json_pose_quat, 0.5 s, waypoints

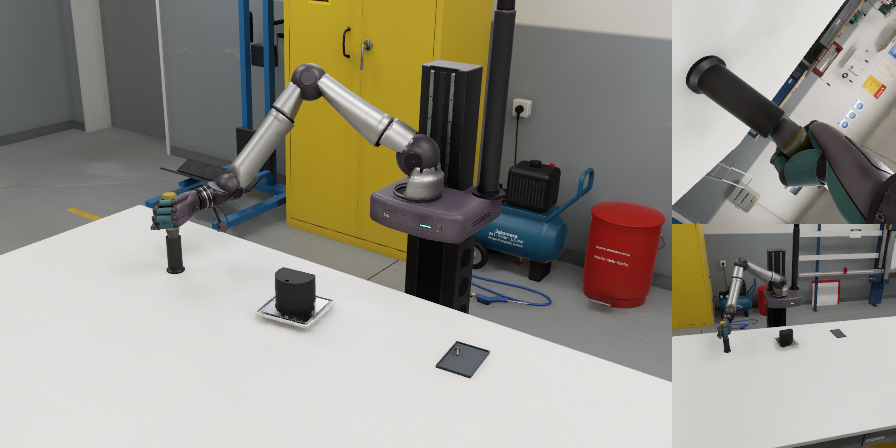R 572 -490 144, 62 -78 -10, 78 62 -9, 0, tips 33 61 102, 20 38 77, 5 38 77, -10 34 74, -21 33 73. Base. Camera 1727 957 880, -74 -55 -38, -60 80 1
{"arm": {"position": [0.572, -0.490, 0.144], "rotation": [0.588, 0.293, 0.683, -0.320], "gripper": 0.000, "thumb": [0.033, 0.061, 0.102], "index": [0.020, 0.038, 0.077], "middle": [0.005, 0.038, 0.077], "ring": [-0.010, 0.034, 0.074], "little": [-0.021, 0.033, 0.073]}, "base": [0.000, 0.000, 0.000]}

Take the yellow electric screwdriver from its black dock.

{"arm": {"position": [0.572, -0.486, 0.144], "rotation": [0.586, 0.299, 0.682, -0.318], "thumb": [0.034, 0.075, 0.094], "index": [0.021, 0.045, 0.055], "middle": [0.005, 0.044, 0.054], "ring": [-0.010, 0.040, 0.051], "little": [-0.021, 0.041, 0.047]}}
